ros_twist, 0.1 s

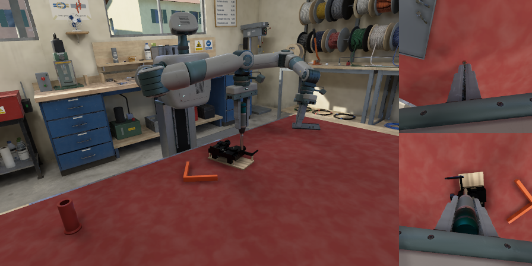R 583 -61 169, -1 0 -100, 0 -100 0, 34. L 560 380 55, 0 -30 -95, 90 -42 13, 3. Base. Camera 1245 -705 481, -79 51 -35, 57 82 -7

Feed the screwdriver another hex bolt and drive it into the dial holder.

right_twist: {linear: {x: 0.000, y: 0.000, z: -0.011}, angular: {x: 0.00, y: 0.00, z: 0.00}}
right_gripper: {position: 0.000}
left_twist: {linear: {x: 0.043, y: -0.149, z: 0.015}, angular: {x: -0.32, y: -0.50, z: -1.32}}
left_gripper: {position: 0.000}
cmd_vel: {linear: {x: 0.000, y: 0.000}, angular: {z: 0.00}}
